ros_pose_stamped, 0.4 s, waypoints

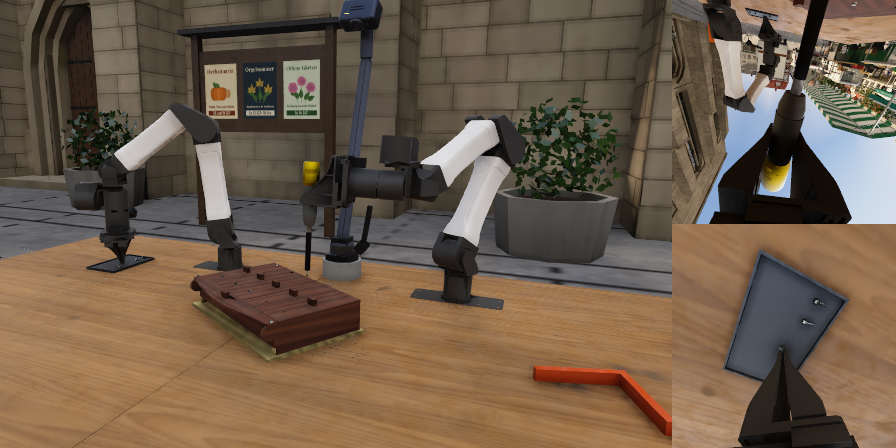R 162 -575 19, 1 -1 -100, -61 79 -2, 2. L 245 20 229, 8 -100 4, 100 8 4, 29. Camera 1119 433 368, -91 -37 -19, -38 93 1
right_pose: {position: {x: 0.1616, y: -0.5753, z: 0.0189}, orientation: {x: -0.321, y: 0.947, z: -0.007, w: 0.003}}
right_gripper: {position: 0.0019}
left_pose: {position: {x: 0.2448, y: 0.0195, z: 0.2290}, orientation: {x: 0.481, y: 0.499, z: -0.477, w: 0.541}}
left_gripper: {position: 0.0290}

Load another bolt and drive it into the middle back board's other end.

right_pose: {position: {x: 0.1942, y: -0.5611, z: 0.0449}, orientation: {x: -0.285, y: 0.956, z: -0.060, w: 0.045}}
right_gripper: {position: 0.0000}
left_pose: {position: {x: 0.2447, y: 0.0196, z: 0.2288}, orientation: {x: 0.481, y: 0.499, z: -0.477, w: 0.541}}
left_gripper: {position: 0.0243}
